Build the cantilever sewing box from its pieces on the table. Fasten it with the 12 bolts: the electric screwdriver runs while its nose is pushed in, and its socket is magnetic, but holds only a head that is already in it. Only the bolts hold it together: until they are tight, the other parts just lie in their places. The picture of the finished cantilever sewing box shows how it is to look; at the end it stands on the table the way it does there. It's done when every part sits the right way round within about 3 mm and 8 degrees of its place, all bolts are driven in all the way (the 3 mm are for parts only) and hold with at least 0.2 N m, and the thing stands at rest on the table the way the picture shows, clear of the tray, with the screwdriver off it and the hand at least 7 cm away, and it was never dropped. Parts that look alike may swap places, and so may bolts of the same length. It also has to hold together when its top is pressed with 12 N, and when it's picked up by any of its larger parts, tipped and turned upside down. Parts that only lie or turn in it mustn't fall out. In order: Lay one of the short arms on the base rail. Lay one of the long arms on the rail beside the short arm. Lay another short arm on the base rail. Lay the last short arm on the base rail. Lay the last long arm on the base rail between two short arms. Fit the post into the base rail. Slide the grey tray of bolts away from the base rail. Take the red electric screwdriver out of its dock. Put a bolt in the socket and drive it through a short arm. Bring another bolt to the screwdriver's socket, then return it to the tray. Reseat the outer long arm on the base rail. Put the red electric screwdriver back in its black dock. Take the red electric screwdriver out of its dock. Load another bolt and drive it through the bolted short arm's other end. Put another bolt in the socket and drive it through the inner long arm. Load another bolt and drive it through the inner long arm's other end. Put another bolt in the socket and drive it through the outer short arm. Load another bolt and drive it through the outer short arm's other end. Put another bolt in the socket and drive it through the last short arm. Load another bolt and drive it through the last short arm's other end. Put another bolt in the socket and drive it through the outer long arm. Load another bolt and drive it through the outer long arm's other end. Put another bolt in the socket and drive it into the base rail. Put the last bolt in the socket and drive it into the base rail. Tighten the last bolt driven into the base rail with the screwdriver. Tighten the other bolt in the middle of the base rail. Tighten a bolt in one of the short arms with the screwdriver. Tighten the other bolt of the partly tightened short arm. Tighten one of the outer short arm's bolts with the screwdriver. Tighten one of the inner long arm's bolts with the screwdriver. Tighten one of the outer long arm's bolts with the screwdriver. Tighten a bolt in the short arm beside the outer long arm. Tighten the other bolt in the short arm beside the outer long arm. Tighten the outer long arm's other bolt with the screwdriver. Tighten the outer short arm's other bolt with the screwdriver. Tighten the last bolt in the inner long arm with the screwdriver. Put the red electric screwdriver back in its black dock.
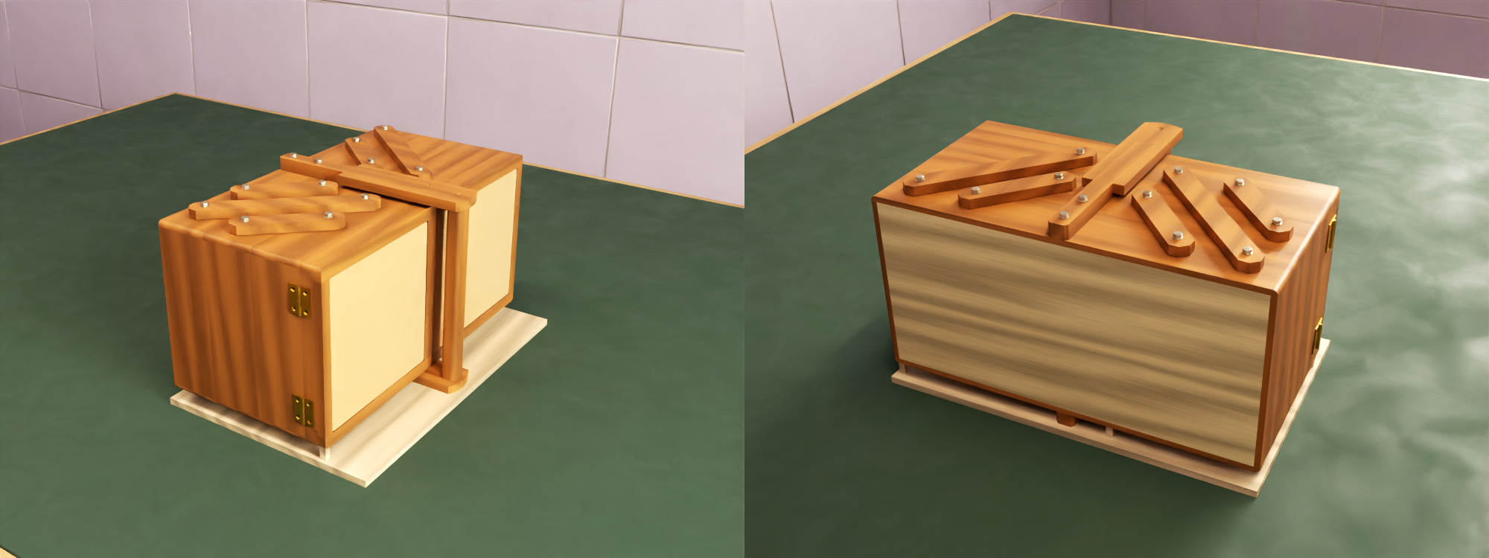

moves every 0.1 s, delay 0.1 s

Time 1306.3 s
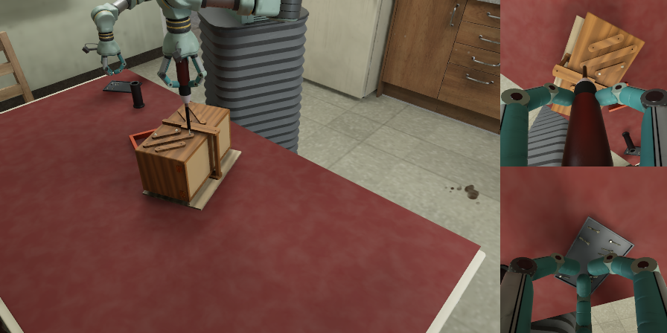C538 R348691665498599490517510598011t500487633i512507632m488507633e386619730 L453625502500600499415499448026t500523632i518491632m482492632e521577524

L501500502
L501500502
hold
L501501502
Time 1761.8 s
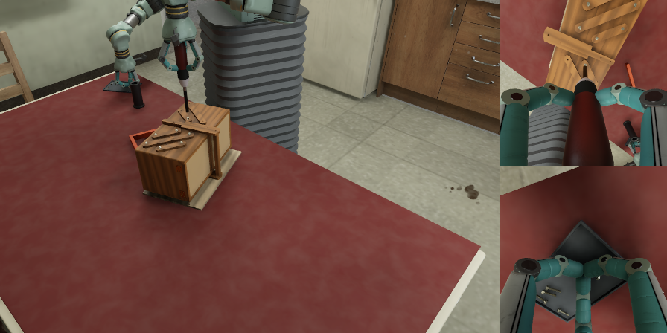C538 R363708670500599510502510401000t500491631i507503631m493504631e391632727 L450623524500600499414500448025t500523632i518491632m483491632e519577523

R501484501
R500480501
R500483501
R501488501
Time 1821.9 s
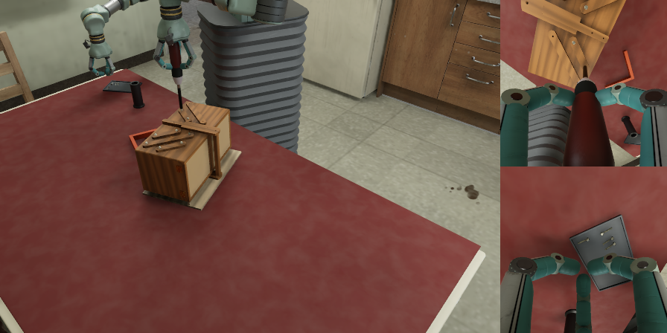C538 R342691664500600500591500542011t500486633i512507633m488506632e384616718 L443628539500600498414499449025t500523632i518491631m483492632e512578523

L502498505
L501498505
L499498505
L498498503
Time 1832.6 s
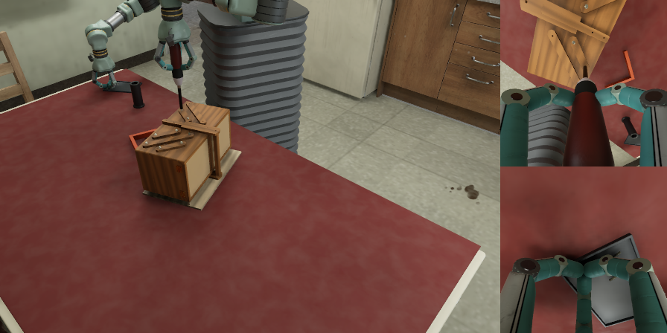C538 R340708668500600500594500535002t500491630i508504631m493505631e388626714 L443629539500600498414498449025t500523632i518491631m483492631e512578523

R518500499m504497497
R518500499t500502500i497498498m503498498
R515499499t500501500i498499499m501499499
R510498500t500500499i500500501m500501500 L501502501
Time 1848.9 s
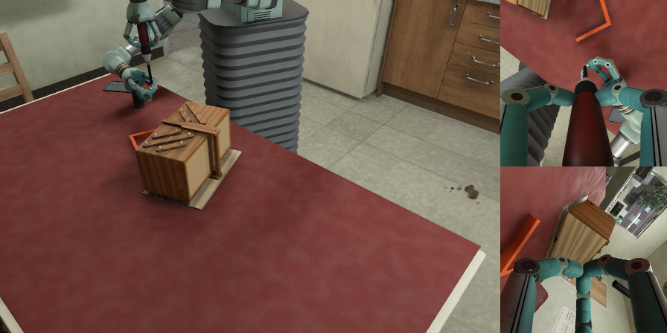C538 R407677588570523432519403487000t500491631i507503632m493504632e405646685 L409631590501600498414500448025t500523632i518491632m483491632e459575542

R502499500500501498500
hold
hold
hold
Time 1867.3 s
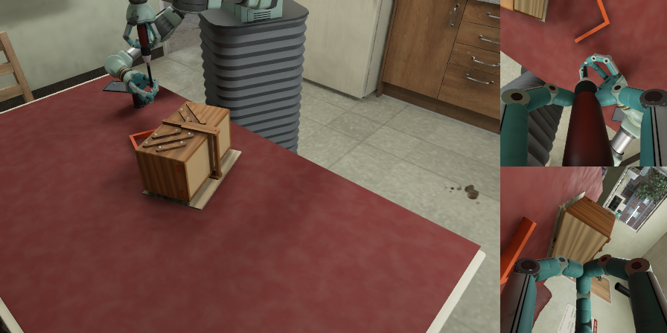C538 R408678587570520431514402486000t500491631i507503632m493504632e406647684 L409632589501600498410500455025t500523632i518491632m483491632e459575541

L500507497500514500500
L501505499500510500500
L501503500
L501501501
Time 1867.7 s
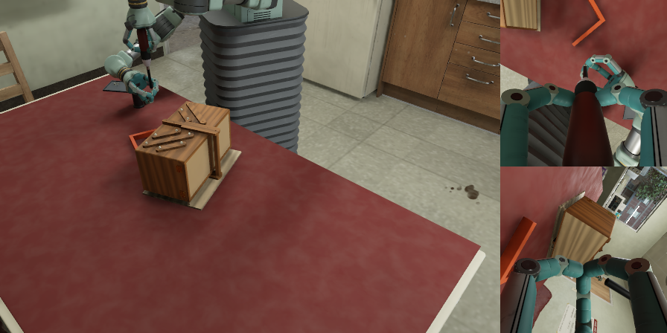C538 R408678587570520431514402486000t500491631i507503632m493504632e406647684 L409635588501600498405500469025t500523632i518491632m483491632e460576540

hold
hold
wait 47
Lm515509488
hold
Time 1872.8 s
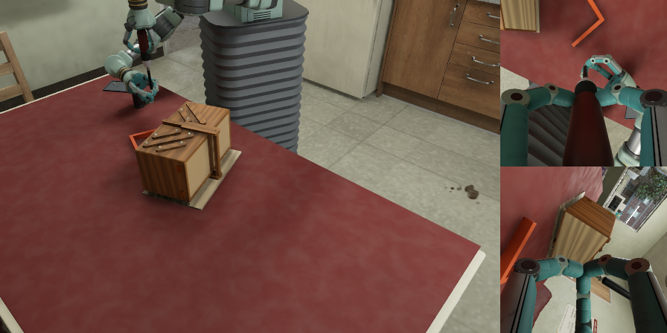C538 R408678587570520431514402486000t500491631i507503632m493504632e406647684 L409636588501600499404500471025t500523632i518491632m483491632e460577540

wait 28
L500498502
L500499502
hold
hold
L501499501
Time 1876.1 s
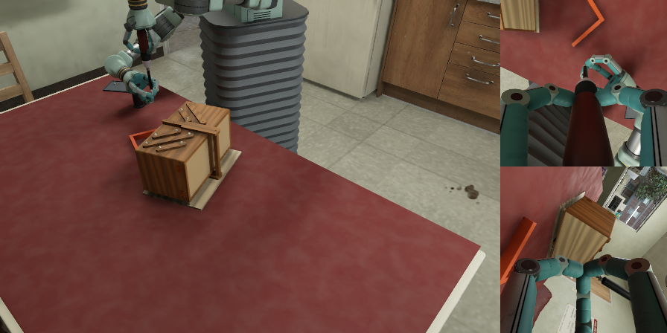C538 R408678587570520431514402486000t500491631i507503632m493504632e406647684 L409636588501600499404500471025t500523632i518491632m483492632e460577540

hold
L501499501
hold
L500499502
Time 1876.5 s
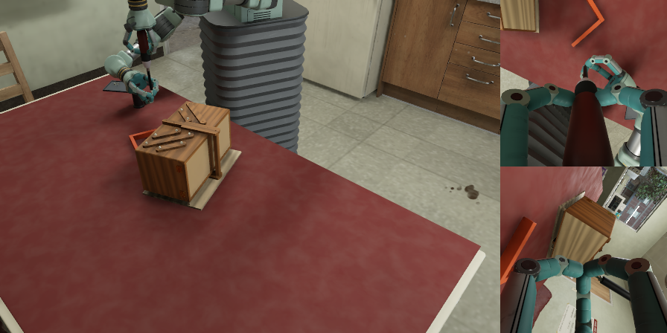C538 R408678587570520431514402486000t500491631i507503632m493504632e406647684 L409636588501600499404500471025t500523632i518491632m483492632e460577540

Ri496499498
hold
L501499502
hold
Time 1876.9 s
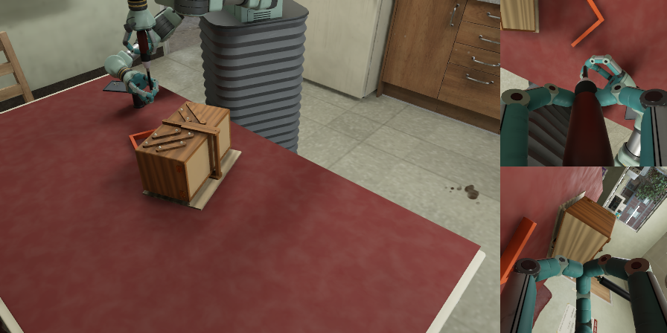C538 R408678587570520431514402486000t500491631i507503632m493503632e406647684 L409637588501600498404500471025t500523632i518491632m483492632e460577540

L501500502
hold
hold
hold
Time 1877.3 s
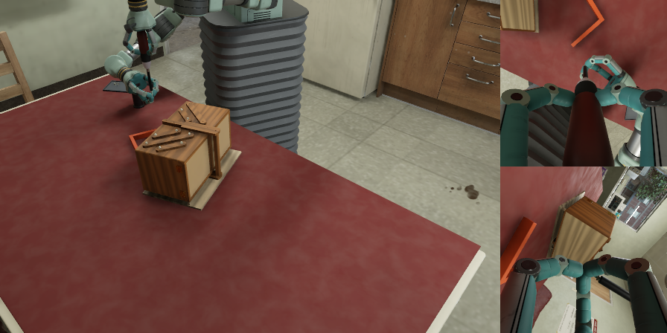C538 R408678587570520431514402486000t500491631i507503632m493503632e406647684 L409637588501600498404500470025t500523632i518491632m483492632e460578540

Lm516508488
hold
Li480513483
hold
hold
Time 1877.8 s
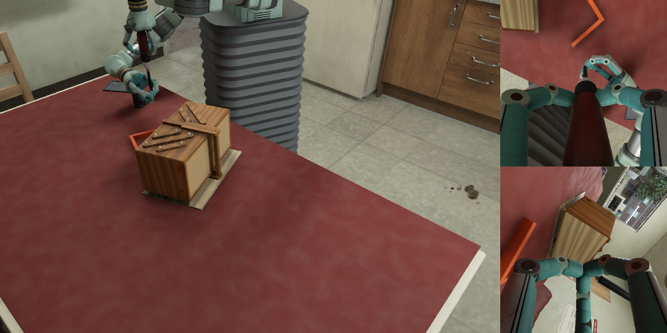C538 R408678587570520431514402486000t500491631i507503632m493503632e406647684 L409637588501600498404500471025t500523632i518491632m483491632e459578540

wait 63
Li480512483
hold
hold
hold
hold
hold
hold
L501497502
L501496502
L501493502
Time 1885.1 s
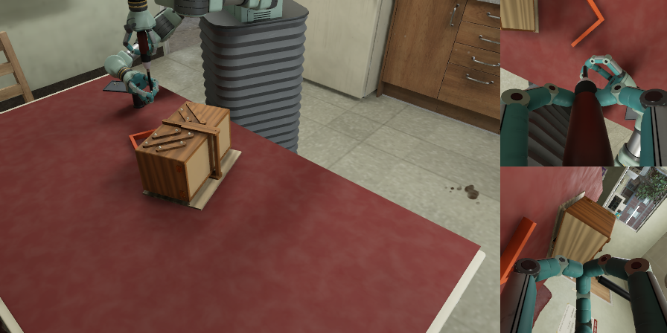C538 R408678587570520431514402486000t500491631i507503632m493503632e406647684 L409637588501600498404500471025t500523632i518491632m483491632e459578540

L501491501
L501488502
L501486504
L501485506
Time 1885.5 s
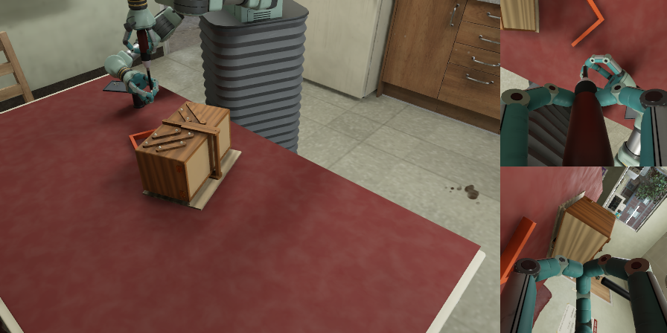C538 R408678587570520431514402486000t500491631i507503632m493503632e406647684 L409636588501600499404500471025t500523632i518491632m483491632e460577540

L501486507
L501489507
hold
hold
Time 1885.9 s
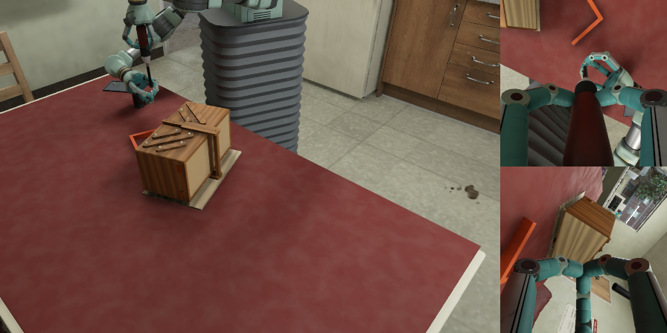C538 R408678587570520431514402486000t500491631i507503632m493503632e406647684 L409632589500600499404500471025t500523632i518491632m483491632e459575541

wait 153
Lt501485489
hold
hold
hold
hold
hold
hold
hold
hold
hold
hold
hold
hold
Lm515509488
hold
hold
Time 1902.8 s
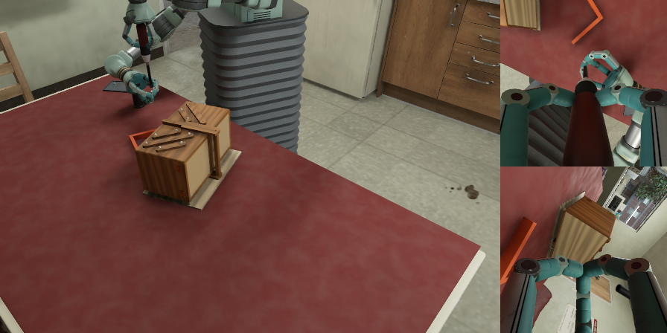C538 R408678587570520431514402486000t500491631i507503632m493503632e406647684 L409632589501600499404500471025t500523632i518491632m483492632e459574542

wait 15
L501499500
L502503499
L502506496499501500500
L502508495
L501508495
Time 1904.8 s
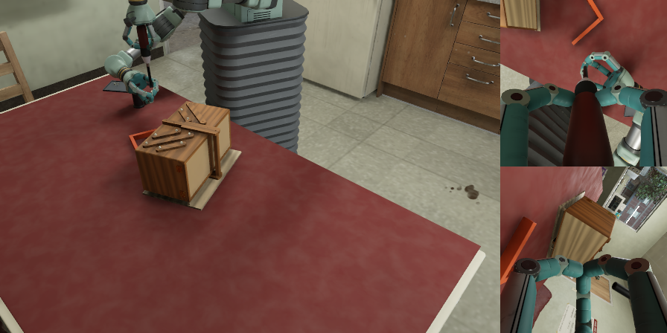C538 R408678587570520431514402486000t500491631i507503632m493503632e406647684 L409633589501600498404500471025t500523632i518491632m483492632e459575541

L500506497500501501500
L500505499
L500503501
hold
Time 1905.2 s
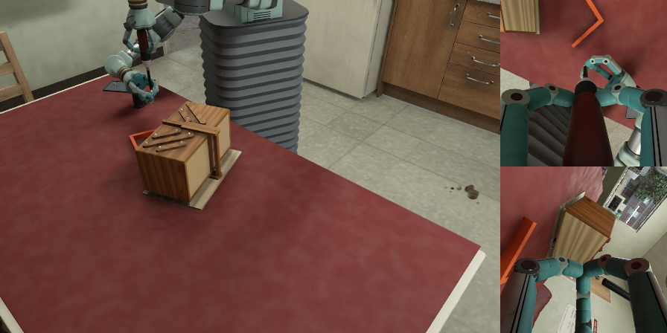C538 R408678587570520431514402486000t500491631i507503632m493503632e406647684 L409636587500600498404500472025t500523632i518491632m483492632e460576540

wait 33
Lm516508488
hold
Li480513483
hold
hold
hold
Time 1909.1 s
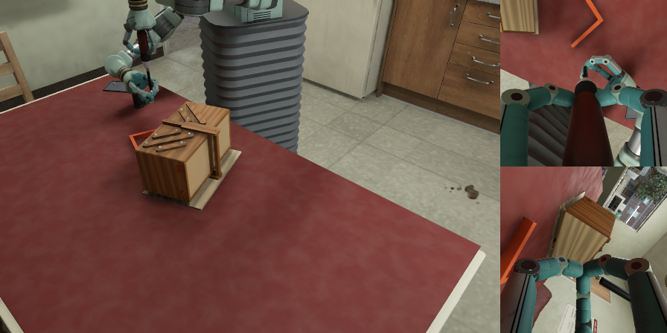C538 R408678587570520431514402486000t500491631i507503632m493503632e406647684 L409636587500600498404499472025t500523632i518491632m483491632e460577540

hold
hold
hold
hold
hold
hold
hold
hold
hold
hold
hold
hold
hold
hold
hold
hold
hold
hold
hold
Lt500485490
hold
hold
hold
hold
hold
hold
hold
hold
hold
hold
hold
hold
hold
hold
hold
hold
hold
hold
hold
hold
hold
L501498501
L502499502
hold
hold
hold
L501498502
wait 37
Li480512483
hold
hold
hold
hold
hold
hold
hold
hold
hold
hold
hold
hold
hold
hold
hold
hold
hold
hold
hold
hold
hold
hold
hold
hold
hold
hold
hold
hold
hold
hold
hold
hold
Lm515509488
hold
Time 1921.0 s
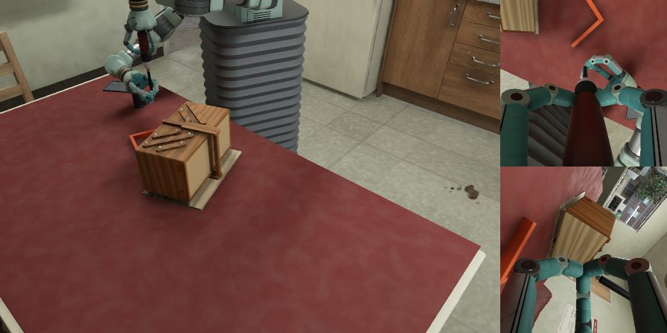C538 R408678587570520431514402486000t500491631i507503632m493503632e406647684 L409637587500600498404499472025t500522632i518491632m483491632e460577540

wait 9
L501498501
hold
L501499501
hold
L501499502
L501499502
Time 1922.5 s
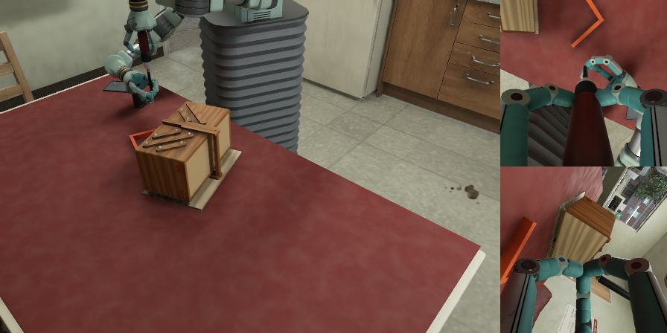C538 R408678587570520431514402486000t500491631i507503632m493503632e406647684 L409637587500600498404499472025t500523632i518491632m483492632e460577540

hold
L501499502
hold
L501500501
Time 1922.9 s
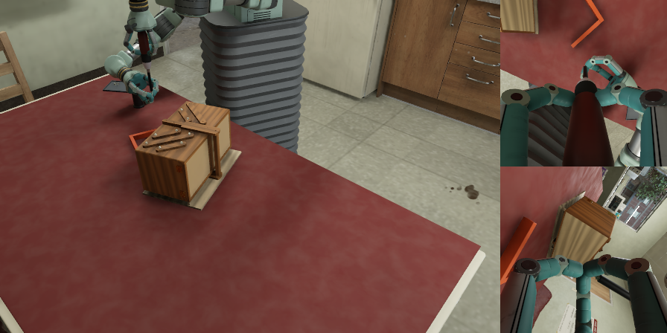C538 R408678587570520431514402486000t500491631i507503632m493503632e406647684 L409637587500600498404499472025t500523632i518491632m483492632e460578540

Lm516508488
hold
hold
hold
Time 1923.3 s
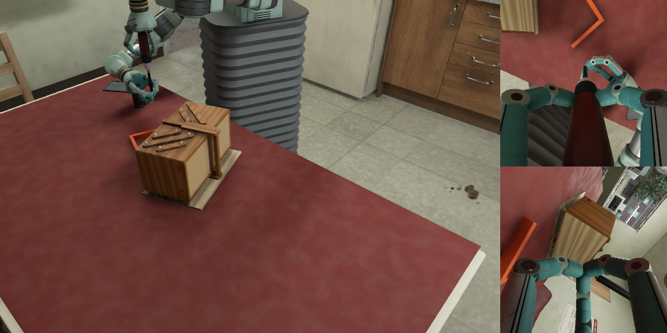C538 R408678587570520431514402486000t500491631i507503632m493503632e406647684 L409638587500600498404499472025t500522632i518491632m483491632e460578540

hold
hold
hold
hold
Li480513483
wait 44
Li480512483
hold
Lm516509488
hold
hold
hold
hold
hold
hold
hold
hold
hold
hold
hold
hold
hold
hold
hold
hold
hold
hold
hold
hold
hold
hold
hold
hold
hold
hold
L500498502
hold
L500499503
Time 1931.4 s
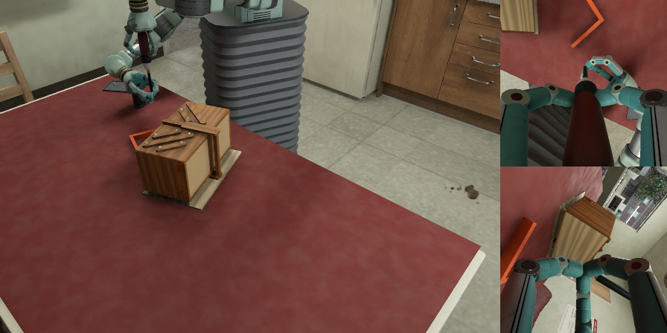C538 R408678587570520431514402486000t500491631i507503632m493503632e406647684 L409638587500600498404499472025t500523632i518491632m483491632e460578540

hold
hold
hold
hold
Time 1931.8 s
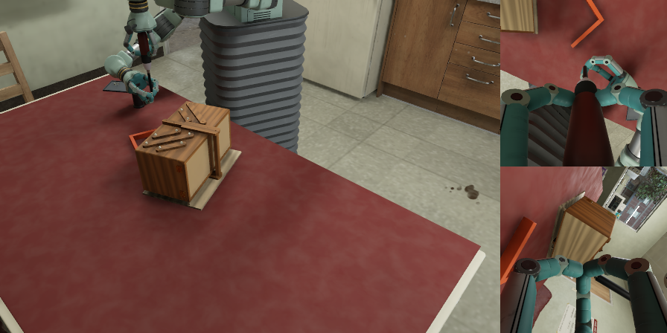C538 R408678587570520431514402486000t500491631i507503632m493503632e406647684 L409638588500600498404500472025t500523632i518491632m483491632e460578540

hold
hold
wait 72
L500497502
hold
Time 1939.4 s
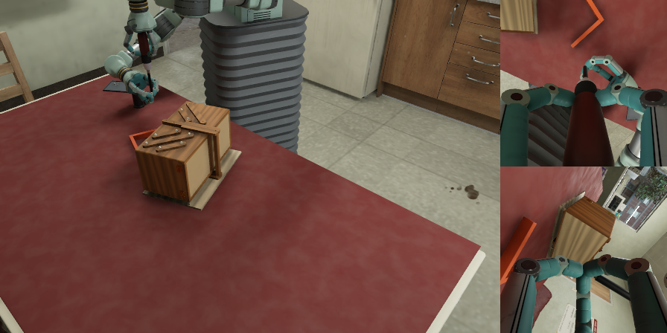C538 R408678587570520431514402486000t500491631i507503632m493503632e406647684 L409638588500600498404499472025t500523632i518491632m483491632e460578540

hold
hold
L501496501500502500500
L501496501500505500500
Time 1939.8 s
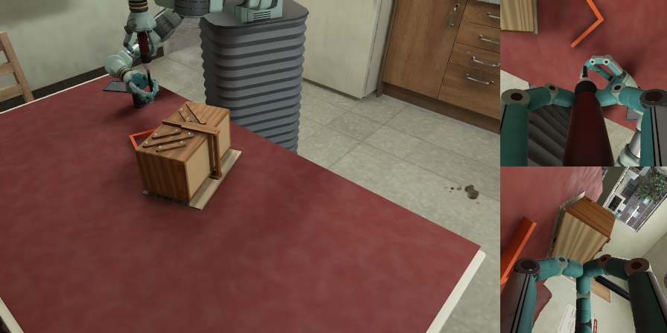C538 R408678587570520431514402486000t500491631i507503632m493503632e406647684 L409638588500600498404500472025t500523632i518491632m483491632e460578540

L501497501500508500500
L501498501500510500500
L501498501500510500500
hold
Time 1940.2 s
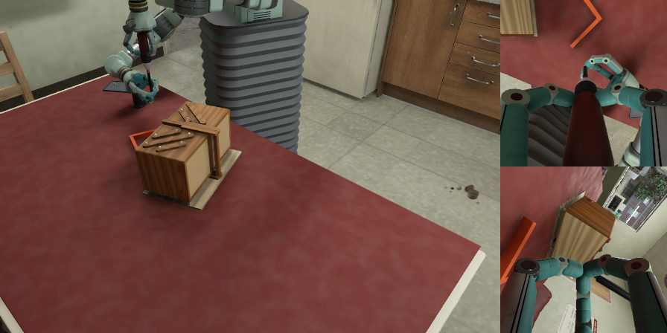C538 R408678587570520431514402486000t500491631i507503632m493503632e406647684 L409638588500600498402500478025t500523632i518491632m483492632e460578540

hold
hold
hold
L501498502
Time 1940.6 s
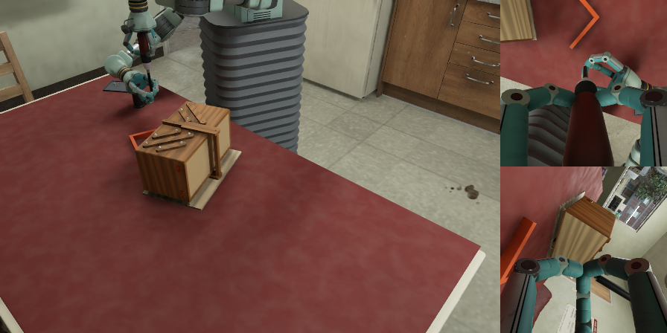C538 R408678587570520431514402486000t500491631i507503632m493503632e406647684 L409638587500600498401500484025t500523632i518491632m483492632e460577540

hold
L501499502
hold
hold
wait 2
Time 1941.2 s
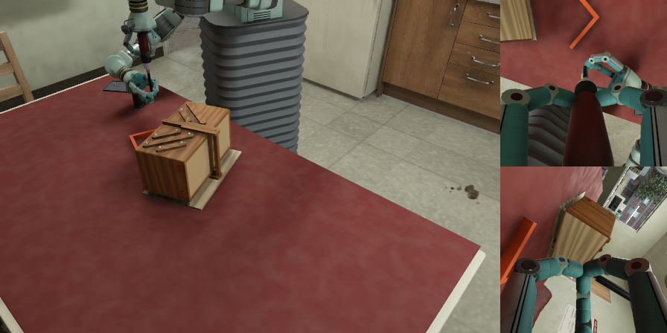C538 R408678587570520431514402486000t500491631i507503632m493503632e406647684 L409638588500600498401500484025t500523632i518491632m483491632e460577540

hold
hold
hold
hold
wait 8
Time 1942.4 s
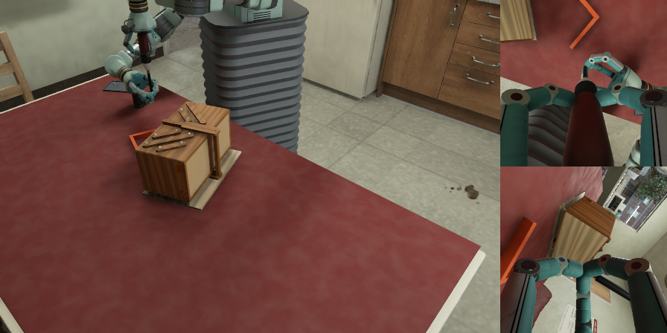C538 R408678587570520431514402486000t500491631i507503632m493503632e406647684 L409638588500600498401500484025t500523632i518491632m483491632e460577540

hold
hold
hold
hold
hold
hold
hold
hold
hold
hold
hold
hold
hold
hold
hold
hold
hold
hold
hold
hold
Li480513483
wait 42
L501497502
hold
L501497501
Rt500502499 L501497501
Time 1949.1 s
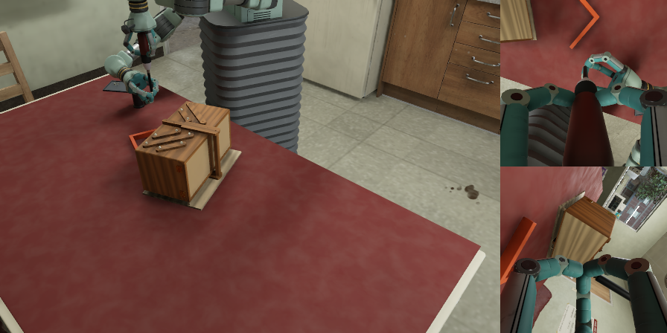C538 R408678587570520431514402486000t500491631i507503632m493503632e406647684 L409638588500600498401500484025t500523632i518491632m483492632e460577540

hold
L501497501
L501497501
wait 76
L502498502
hold
hold
L501498501
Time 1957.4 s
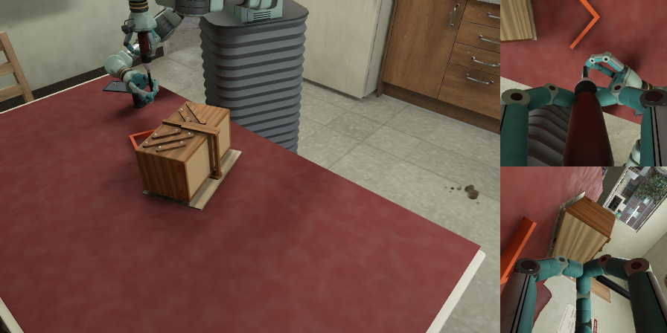C538 R408678587570520431514402486000t500491632i507503632m493504632e406647684 L409638587500600498401500484025t500523632i518491632m483492632e460577540

hold
L501499501
hold
L501499501
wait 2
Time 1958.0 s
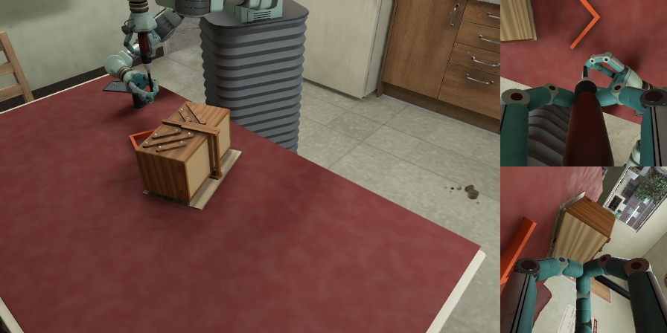C538 R408678587570520431514402486000t500491632i507503632m493504632e406647684 L409638587500600498401500484025t500523632i518491632m483492632e460578540

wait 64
Li480512483
hold
hold
hold
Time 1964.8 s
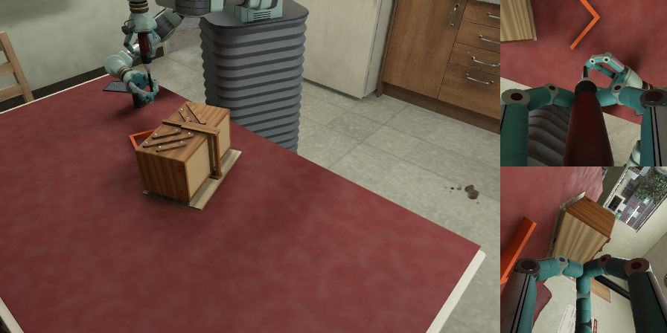C538 R408678587570520431514402486000t500491632i507503632m493504632e406647684 L409638587500600498401500484025t500523632i518491632m483491632e460578540

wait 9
L500498502
hold
hold
hold
L501498501
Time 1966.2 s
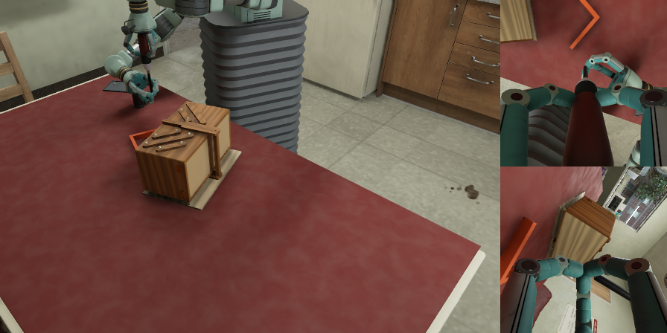C538 R408678587570520431514402486000t500491632i507503632m493504632e406647684 L409638587500600498401500484025t500523632i518491632m483492632e460578540

hold
hold
hold
L501497502
hold
